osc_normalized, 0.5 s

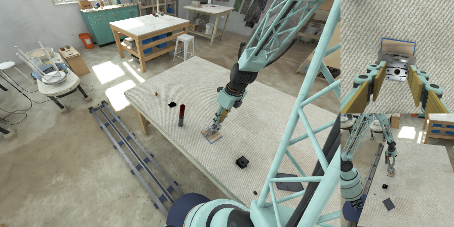R 588 8 191, 0 0 -100, 67 -74 0, 46. Base. Head 12 50. Camera 55 226 820, 63 13 -77, 21 -98 0

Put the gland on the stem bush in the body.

[0.006, 0.000, -0.014, 0.000, 0.000, 0.000, 0.58, 0.000, 0.000, 0.000, 0.000, 0.000]
